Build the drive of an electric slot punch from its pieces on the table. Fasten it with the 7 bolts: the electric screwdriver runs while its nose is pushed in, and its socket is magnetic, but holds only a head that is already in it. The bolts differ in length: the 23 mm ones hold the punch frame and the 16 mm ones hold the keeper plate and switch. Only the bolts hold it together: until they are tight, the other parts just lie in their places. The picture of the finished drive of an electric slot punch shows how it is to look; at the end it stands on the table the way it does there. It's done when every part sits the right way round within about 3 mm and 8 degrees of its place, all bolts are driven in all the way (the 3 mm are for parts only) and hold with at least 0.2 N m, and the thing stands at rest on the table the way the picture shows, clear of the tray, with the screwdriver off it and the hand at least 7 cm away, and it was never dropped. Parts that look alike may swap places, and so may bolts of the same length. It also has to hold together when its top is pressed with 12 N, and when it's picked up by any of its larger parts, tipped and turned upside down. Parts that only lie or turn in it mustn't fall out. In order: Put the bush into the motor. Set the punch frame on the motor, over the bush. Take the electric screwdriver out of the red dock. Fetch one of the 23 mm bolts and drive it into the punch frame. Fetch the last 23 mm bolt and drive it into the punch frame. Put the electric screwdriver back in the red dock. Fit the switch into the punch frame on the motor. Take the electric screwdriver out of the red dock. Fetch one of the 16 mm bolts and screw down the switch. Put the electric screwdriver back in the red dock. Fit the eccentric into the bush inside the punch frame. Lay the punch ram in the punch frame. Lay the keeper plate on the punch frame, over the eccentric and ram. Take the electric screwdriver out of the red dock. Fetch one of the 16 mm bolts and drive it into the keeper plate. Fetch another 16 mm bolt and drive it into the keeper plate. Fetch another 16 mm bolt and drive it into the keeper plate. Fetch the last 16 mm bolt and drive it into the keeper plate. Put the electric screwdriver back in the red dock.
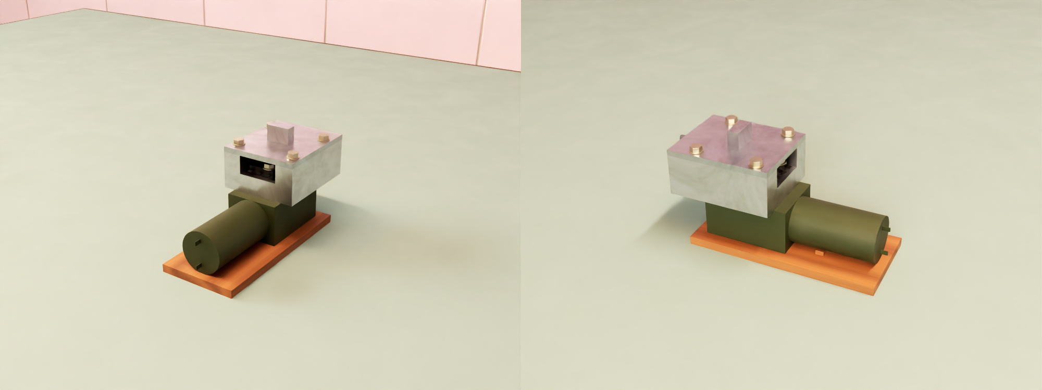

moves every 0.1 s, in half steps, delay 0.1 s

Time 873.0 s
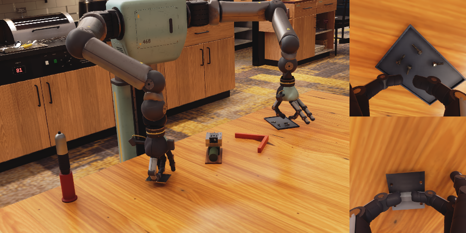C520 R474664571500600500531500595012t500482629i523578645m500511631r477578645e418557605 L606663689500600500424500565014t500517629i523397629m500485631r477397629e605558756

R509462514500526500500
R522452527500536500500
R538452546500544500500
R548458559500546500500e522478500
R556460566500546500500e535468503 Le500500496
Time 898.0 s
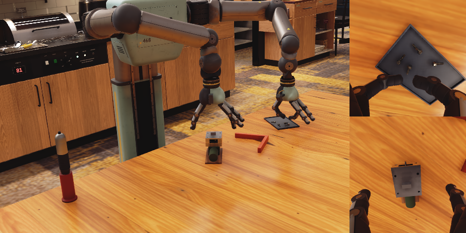C520 R523642627502600501599499484126t500425645i523602629m500573647r477599632e455542615 L606663689500600500424500565014t500517629i523397629m500485631r477397629e605557755

R445482464500524500500t500510500m500491500
R428484453501528502500t500510500m500490500
R420488445501528502500t500509500m500490500e427492478
R416492441500528500500t500508500m500489500
R416494441500528500500t500506499m500489500
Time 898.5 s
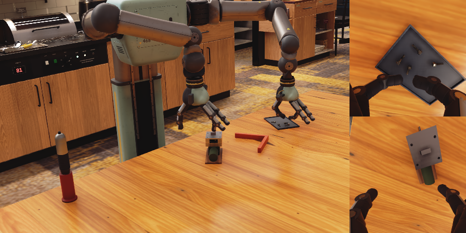C520 R506639614501600501592499461102t500438646i523602629m500558647r477599632e439540609 L606663689500600500424500565014t500517629i523397629m500485631r477397629e605557755

R418494440501528502500t500506499m500489500
R418494440501530502500t500506499m500489500e430496494
R417492443498530501500t500508500m500489500
R416490445498528501500t500508500m500490500
R415492444501528502500t500509500m500495500e437484508
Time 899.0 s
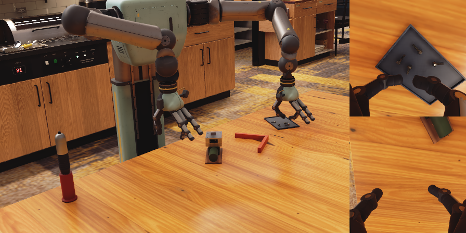C520 R484637598501600500578499437076t500448645i523602629m500541647r477599632e417539606 L606663689500600500424500565014t500517629i523397629m500485631r477397629e605557755

R413492440501528502500t500509500m500496500
R416492441500528500500t500509500e440494509
R414494442500528500500t500509500
R411496441498528501500t500501500i500499501m500494499r500503497
R413496440498530501500t500505499i500496504m500487497r500501499
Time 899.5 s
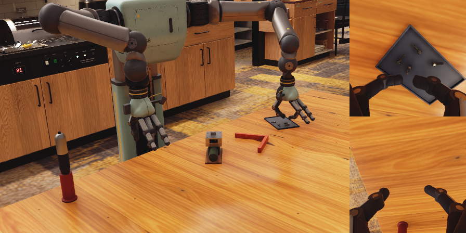C520 R460635581500600501558500419059t500459645i523602629m500536647r477599632e399537609 L606663689500600500424500565014t500517629i523397629m500485631r477397629e605558755

R420492441500530500500t500511498i500494505m500480495r500498502e467502509
R419492444501528502500t500503500i500501499m500505501r500502498
R417492443499528503500r500504497
R417494444498528501500r500505495
R421496447498526501500r500504496
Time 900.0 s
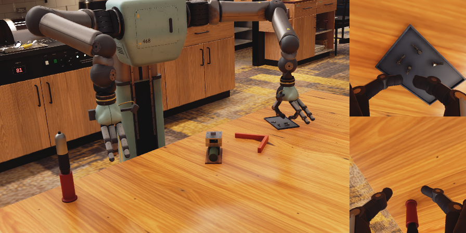C520 R438634565500600501533501406052t500464645i523601630m500533646r477599632e387539612 L606663689500600500424500565014t500517629i523397629m500485631r477397629e605558755

R427498455499522503500e493502503
R438496468498516501500
R457494481500510500500
R471496492500506500500
R488498497
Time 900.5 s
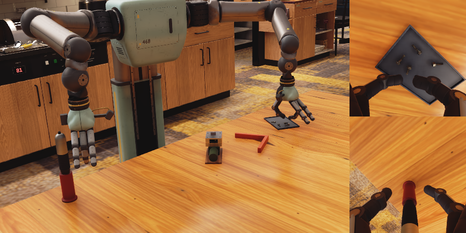C520 R422633555500600501518501402055t500463645i523602629m500536647r477602629e382540614 L606663689500600500424500565014t500517629i523397629m500485631r477397629e605558756

hold
hold
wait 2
R499498503
hold
hold
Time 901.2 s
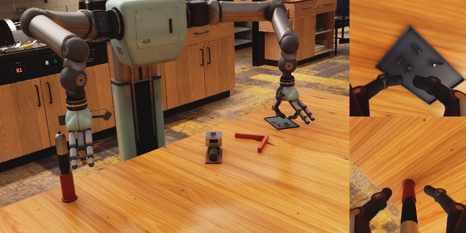C520 R421633555500600500517500402055t500463645i523602629m500536647r477603629e382541614 L606663689500600500424500565014t500517629i523397629m500485631r477397629e605558755

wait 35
R495500503
R489500501
R477500498
R464500495
R457500494498498501500
R453502494
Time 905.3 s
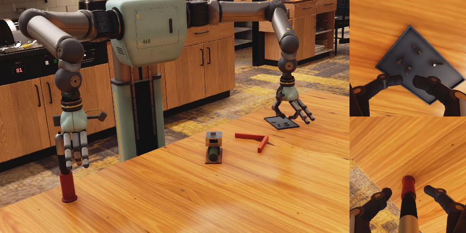C520 R416634554500600500517500401055t500463645i523602629m500536647r477603629e380541615 L606663689500600500424500565014t500517629i523397629m500485631r477397629e605558755

R458502496499500498500
R465504497
R477504498e498498501
R487506500
R496504502498500501500
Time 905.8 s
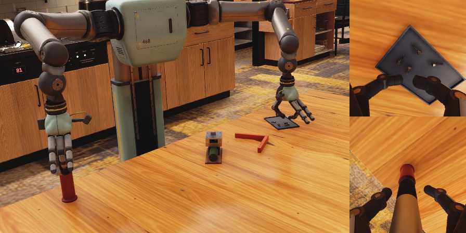C520 R406635552501600500518500402055t500463645i523602629m500536647r477603629e375542617 L606663689500600500424500565014t500517629i523397629m500485631r477397629e605558755

R497502504
hold
hold
Rt500503500m500497500
Rt500507500m500493500
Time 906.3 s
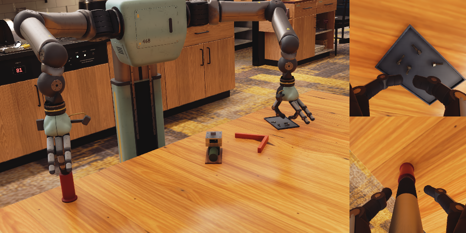C520 R405635552500600499518499402055t500463645i523602629m500536647r477603629e375542617 L606663689500600500424500565014t500517629i523397629m500485631r477397629e605558755

Rt500510500m500490500
Rt500512500m500489500
Rt500512500m500489500
Rt500512500m500488500
Rt500502499m500497499r500500501
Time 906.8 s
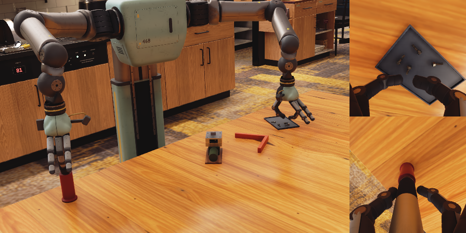C520 R405635552500600499518499402030t500475646i523602629m500522647r477603629e375542617 L606663689500600500424500565014t500517629i523397629m500485631r477397629e605558755

Rt500512495i500497503m500483493r500498502
R500502500t500522490i500494505m500468483r500494505
Rt500529486m500461477r500494505
Rt500528487i500494505m500463479r500494505
Rt500530486i500494505m500461477r500494505
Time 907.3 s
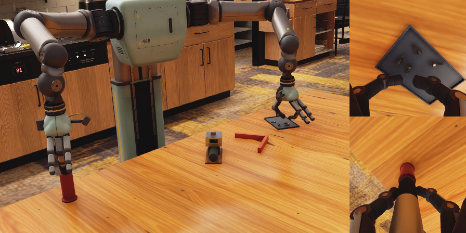C520 R405636552500600499518499402026t500477645i523597634m500520646r477598633e375542617 L606663689500600500424500565014t500517629i523397629m500485631r477397629e605558755

Ri500493505r500493505
Rr500493504
Ri500496502r500493504
Ri500495503r500493504
Ri500494503r500493504
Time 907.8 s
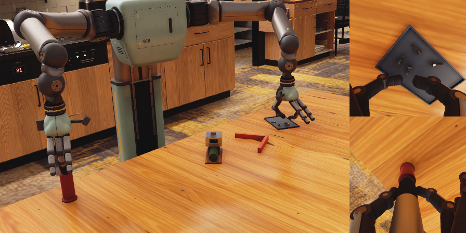C520 R405636552500600499518499402025t500477645i523588640m500520646r477587640e375542617 L606663689500600500424500565014t500517629i523397629m500485631r477397629e605558755

Ri500494503m500461478r500493504
Ri500495502r500494503
Ri500495502r500495502
Ri500495502
hold
hold
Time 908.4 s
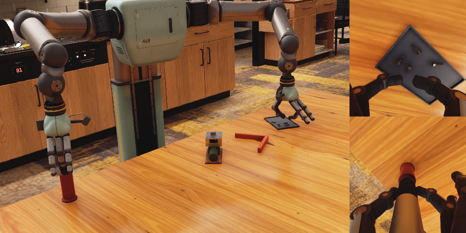C520 R405636552500600499518499402025t500477645i523578645m500519646r477577645e375542617 L606663689500600500424500565014t500517629i523397629m500485631r477397629e605558755

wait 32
L498502501
L497508499
L497514499
L497518499
L497518499500498500500
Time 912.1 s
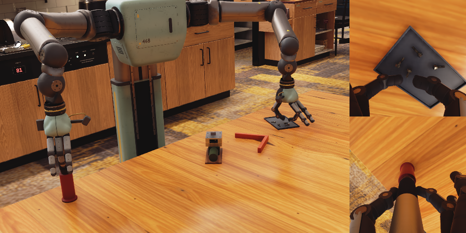C520 R405636552500600499518499402025t500477645i523577645m500519646r477577645e375542617 L605665689500600500424500565014t500517629i523397629m500485631r477397629e605559754

L497514499
L498508501
hold
hold
Lt500498500m500502500
Lt500495500m500505500
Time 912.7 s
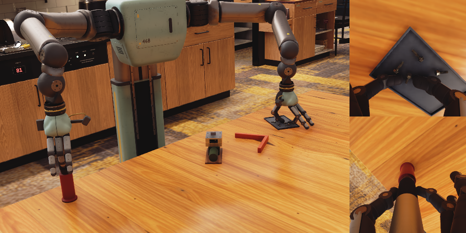C520 R405636552500600499518499402025t500477645i523577645m500519646r477577645e375542617 L605668689500600500424500565014t500517629i523397629m500485631r477397629e605560753

Lt500495500m500505500
Lt500496500m500505500
Lt500496500m500505500
Lm500505500
Lt500496500m500505500
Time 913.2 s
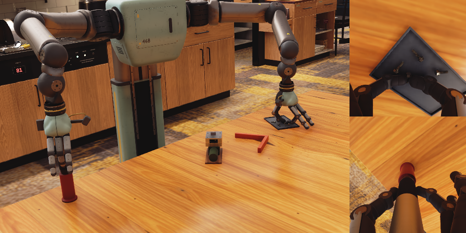C520 R405636552500600499518499402025t500477645i523577645m500519646r477577645e375542617 L605668689500600500424500565001t500511629i523397629m500492631r477397629e605560753

Lt500496500
Lt500499499m500502498r500501501
Lt500498498i500503503m500505496r500506505
Lt500498497i500506505
Lt500497497i500506505m500506497r500506505
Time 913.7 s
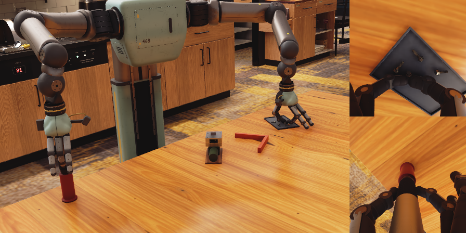C520 R405636552500600499518499402025t500477645i523577645m500519646r477577645e375542617 L605668689500600500424500565000t500510629i523399631m500494630r477400632e605560753

Li500506505r500506505
Li500506505r500506505
Li500506504r500507505
Lt500496498i500504503r500504503
hold
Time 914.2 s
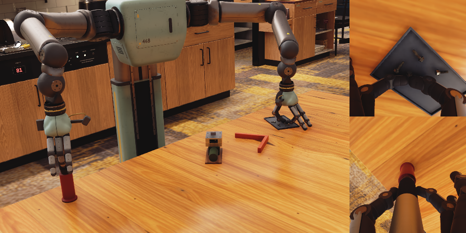C520 R405636552500600499518499402025t500477645i523577645m500519646r477577645e375542617 L605668688501600500424501565000t500510629i523407637m500495630r477407637e605560753

L499502503501500502500i500504502
L499500503i500502501r500502501
L499494503i500502501
L499488503i500506504
L500480500i500506504r500504503
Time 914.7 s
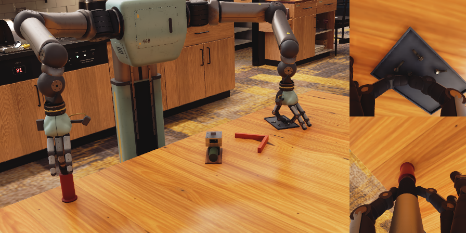C520 R405636552500600499518499402025t500477645i523577645m500519646r477577645e375542617 L605667689500600500424500565000t500510629i523409638m500495631r477409638e605560754

L500480500r500505503
L498486501r500503502
L498492501r500500499
Lr500501500
Lr500502501
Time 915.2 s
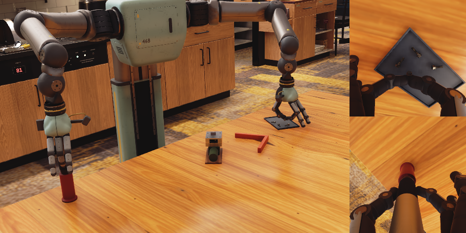C520 R405636552500600499518499402025t500477645i523577645m500519646r477577645e375542617 L605664688500600500424500565000t500509629i523414642m500495631r477413640e605559754

Lr500505502
Lr500504502
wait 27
Lt500497499
hold
hold
hold
hold
R500492500 L499492503
R501480502 L498486501
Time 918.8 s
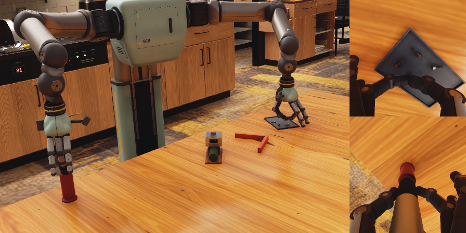C520 R405636552500600499518499402025t500477645i523577645m500519646r477577645e375542617 L605664688500600500424500565000t500509629i523414642m500495631r477417643e605559754

R501454502 L493474495494502505500
R499428503 L483464488488502512500
R500410504 L466466476480502523500
R503404505500496500500e513454505 L450472462470504535500
R514414511502486499500e521444506 L439478452463506542500
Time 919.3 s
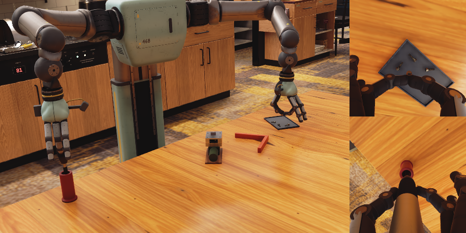C520 R405622552501600499518499402025t500477645i523577645m500520646r477577645e374538618 L600657685490599491425499566000t500509629i523414642m500495631r477417643e605557760

R527430518502472499500e521446506 L435482445458506547500e494510529
R543454528503452496500 L431486445455504549500
R559474538504434494500 L426488443453504550500
R567488546503422492500e511484499 L426490443452504548500
R572492547502418490500 L426488443451504546500
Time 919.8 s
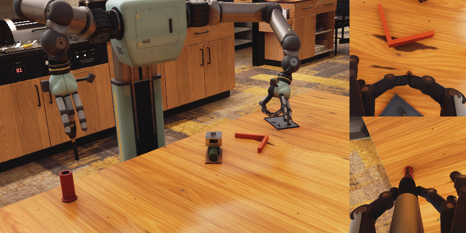C520 R414607558503600502551500414025t500477645i523577645m500520646r477577645e376527620 L581652669451576458430494571000t500509629i523414642m500495631r477417643e604562767

R572494547500418491500 L427488442450504549500
R573496545499420489500e518488496 L427488442452502548500
R575496544498418487500 L426488443453500545500
R573496545498418487500 L426488445457500541500
R573496545497418486500e525486492 L429492450467500532500
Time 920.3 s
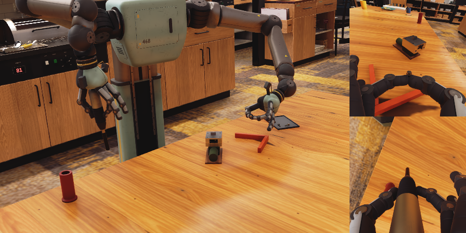C520 R435606570510599507597492476025t500477645i523577645m500520646r477577645e379524620 L561647652426525437435497576000t500509629i523414642m500495631r477417643e602577761

R572494543497418484500 L436494455477498522500
R570492544494418483500 L448494461486498513500
R572494547494420483500e530488494 L459494466e491522467
R574494547493418481500 L473494477
R573494545491420482500e530504488 L486496489
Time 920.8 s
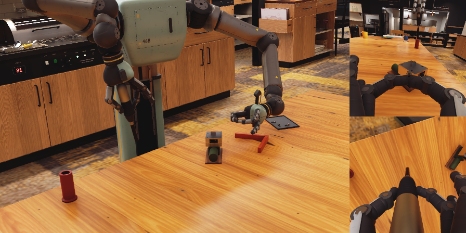C520 R455605582516598513583480552025t500477645i523577645m500520646r477577645e385520619 L545644639424500435435500576000t500509629i523414642m500495631r477417643e597592750

R571494546490420480500 L492498497
R571494546490420478500
R571492546489420477500e532506484
R568492545487422477500
R568494545487422477500
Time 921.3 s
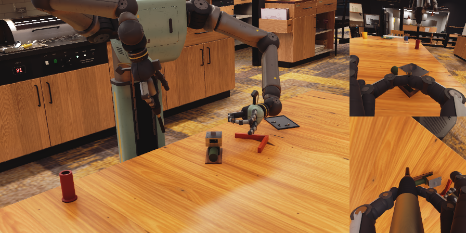C520 R476605594522596519518477596025t500477645i523577645m500520646r477577645e393521616 L543644638424500435435500576000t500509629i523414642m500495631r477417643e597592749

R570494544486424476500
R573494545485422474500
R572494543483424475500e547488497
R575496544482422471500
R573498545482424471500
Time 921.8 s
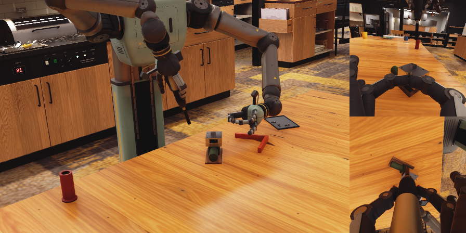C520 R496604606528593524444495583025t500477645i523577645m500520646r477577645e405519614 L543644638424500435435500576000t500509629i523414642m500495631r477417643e597592749

R570498544480426472500
R570498544479426470500e555492502
R570496544478426468500 L498498501
R570494544478428468500
R567494541479434470500
